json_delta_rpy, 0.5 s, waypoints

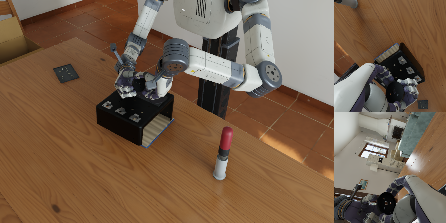R 561 101 1035, 0 94 34, 97 9 -24, 48, tips 15 14 124, 24 77 125, 6 77 125, -10 41 57, -21 41 51. L 560 126 1046, 5 -93 -35, 26 -33 91, 50, tips 15 -15 124, 24 -79 125, 6 -80 125, -10 -39 63, -21 -39 58. Base. Camera 1076 710 1611, -55 -50 -66, -67 74 0

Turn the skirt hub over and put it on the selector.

{"right": {"position": {"x": -0.1, "y": 0.0, "z": 0.0}, "rotation": {"roll": -0.1, "pitch": -0.1, "yaw": 0.1}, "grip": 0.35, "thumb": {"thumb_x": 1.0, "thumb_y": 12.1, "thumb_z": -1.6}, "index": {"index_x": -0.8, "index_y": -7.2, "index_z": -0.9}, "middle": {"middle_x": -0.1, "middle_y": -6.1, "middle_z": -1.7}, "ring": {"ring_x": -0.5, "ring_y": 2.4, "ring_z": -1.4}, "little": {"little_x": 0.2, "little_y": 0.2, "little_z": -0.1}}, "left": {"position": {"x": -0.2, "y": 12.6, "z": 5.3}, "grip": 0.54, "thumb": {"thumb_x": 0.1, "thumb_y": 1.4, "thumb_z": 0.0}, "index": {"index_x": 0.0, "index_y": -0.7, "index_z": 0.0}, "middle": {"middle_x": 0.0, "middle_y": -0.5, "middle_z": 0.0}, "ring": {"ring_x": -0.3, "ring_y": -0.4, "ring_z": 3.0}, "little": {"little_x": 0.0, "little_y": 0.2, "little_z": 1.9}}, "base": {"forward": 0.0, "left": -0.8, "turn_left": 0.0}}
